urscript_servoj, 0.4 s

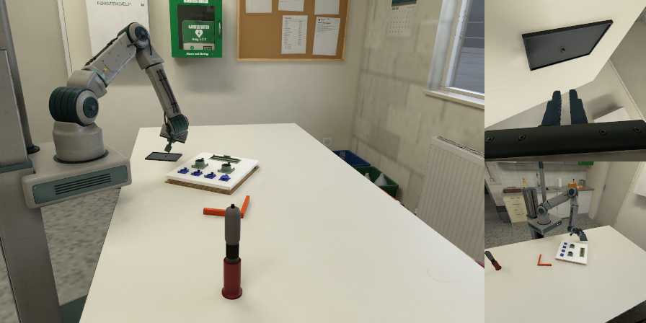R joints -34 55 -30 124 119 76 41, 511 230 92, 29 80 -53, -80 51 32, 12. Torso joints 546. Base. Camera -253 -1186 569, 60 72 -34, 77 -64 2
servoj([-0.5921, 0.9609, -0.5183, 2.1666, 2.0843, 1.3214, 0.7099])
rq_move(227)
set_torso([0.546])
set_base([0.000, 0.000, 0.0000])

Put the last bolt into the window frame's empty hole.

servoj([-0.6945, 1.0830, -0.3669, 2.4129, 2.7484, 1.5296, 0.2578])
set_base([0.000, 0.000, 0.0001])
